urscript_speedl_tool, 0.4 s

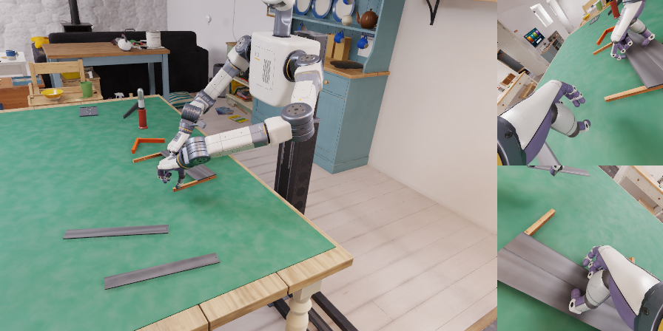R -235 720 1347, 21 98 -1, -74 15 -66, 34, tips 15 13 109, 15 80 110, 6 44 64, -10 42 56, -22 41 51. L -228 650 1085, -12 98 13, 84 17 -52, 36, tips 15 -22 125, 24 -72 125, 7 -72 125, -10 -40 66, -21 -39 59. Base. Camera 733, 3 46 89, 100 -6 0

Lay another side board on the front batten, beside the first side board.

speedl(in_tool([0.002, -0.002, -0.012, 0.00, 0.00, 0.00]), a=5) # right
rq_move(146) # right
set_thumb([0.001, -0.002, 0.006]) # right
set_index([0.000, 0.000, 0.000]) # right
set_middle([0.000, -0.001, 0.016]) # right
set_ring([0.000, 0.001, 0.012]) # right
set_little([0.000, -0.003, 0.008]) # right
speedl(in_tool([0.000, 0.000, 0.000, 0.00, 0.00, 0.00]), a=5) # left
rq_move(160) # left
set_thumb([0.000, 0.000, 0.000]) # left
set_index([0.000, 0.000, 0.000]) # left
set_middle([0.000, 0.000, 0.000]) # left
set_ring([0.000, 0.000, 0.000]) # left
set_little([0.000, 0.000, 0.000]) # left
set_base([0.000, 0.000, 0.000])
